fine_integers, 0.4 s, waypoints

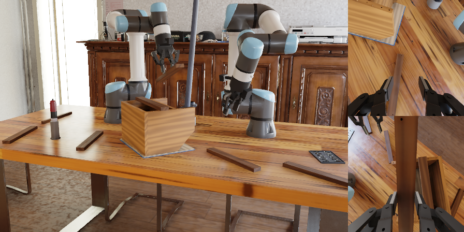R 373 27 354, 22 25 -94, 67 -74 -4, 36. L 474 340 211, -34 -31 -89, -86 49 16, 53. Camera 1868 602 491, -92 -33 -22, -34 94 0
37251,2669,35386,-27566,-10422,-4539,3585,47380,33985,21087,13849,-22888,1236,5338

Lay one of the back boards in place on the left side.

38201,-1311,33196,-30137,-13316,-1135,2821,50993,36697,16248,14054,-28039,-7,5330
